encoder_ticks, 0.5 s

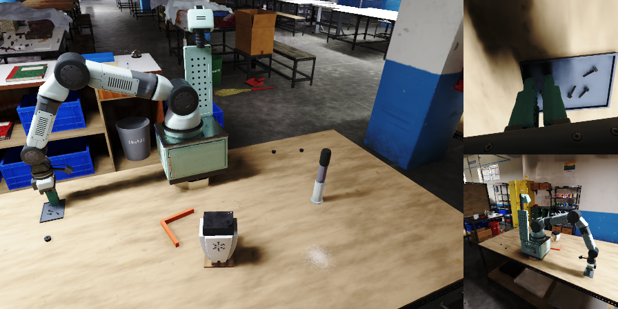R joints 91 63 -1 89 2 30 -6, -13 -551 20, 0 3 -100, 100 5 0, 12. Camera 1102 -277 797, -79 33 -52, 38 93 1
3078,2768,2032,3057,2075,2388,1980,12

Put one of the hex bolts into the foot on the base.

3078,2772,2032,3054,2075,2386,1980,12
